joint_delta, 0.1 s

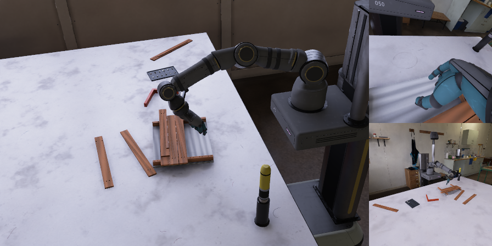R joints 15 70 35 47 -18 98 -111, 504 5 829, -17 -33 -93, -61 77 -16, 30, tips 13 10 104, 13 69 106, 6 36 62. Torso joints 513. Base. Camera 707 1262 1802, -10 -80 -59, -98 16 -6

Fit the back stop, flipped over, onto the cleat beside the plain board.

R555486499518561423615503t500497500i500502500m500500500 B500500500
